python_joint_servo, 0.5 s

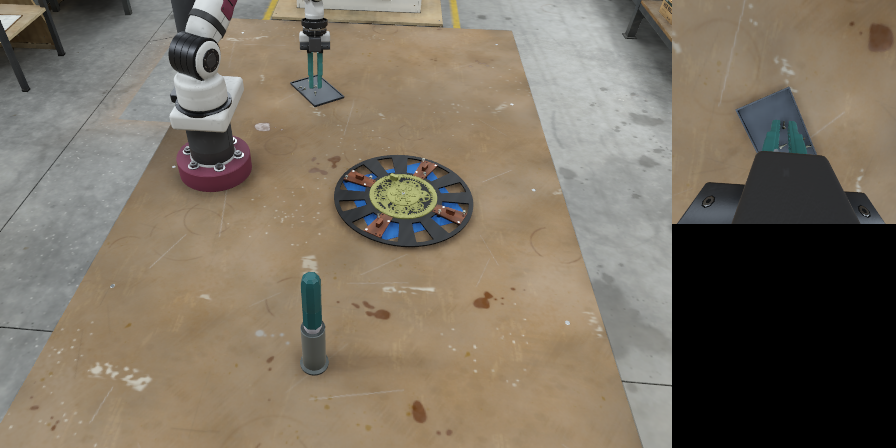R joints -65 48 92 -23 59 136, 194 361 799, 2 -18 -98, -99 -14 1, 11. Camera 385 -996 1563, -7 72 -69, 100 10 0
arm.servo_j([-1.132, 0.831, 1.598, -0.393, 1.023, 2.369])
arm.gripper.move(0.011)

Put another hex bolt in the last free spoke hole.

arm.servo_j([-1.134, 0.840, 1.596, -0.388, 1.009, 2.372])
